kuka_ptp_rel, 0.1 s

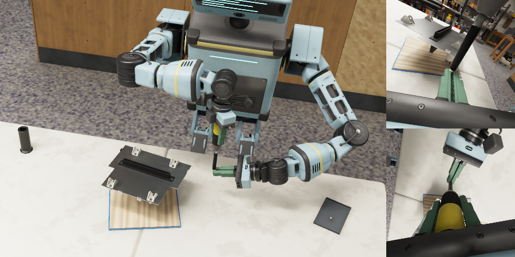R joints 118 15 -85 99 -82 96 -40, 434 -8 291, -1 0 -100, 82 57 -1, 35. L joints 69 41 -75 101 -48 34 -72, 430 3 139, -4 -97 -25, -98 -1 18, 3. Torso joints 448. Base. Camera 1718 47 1291, -79 -8 -60, -16 98 7

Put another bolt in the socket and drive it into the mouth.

R: PTP_REL {A1 0.03, A2 0.10, A3 -0.06, A4 0.13, A5 -0.17, A6 -0.20, A7 1.91}
R: GRIP(25.3)
L: PTP_REL {A1 -0.21, A2 -0.29, A3 0.40, A4 -0.42, A5 0.20, A6 0.61, A7 -0.77}
L: GRIP(0.2)
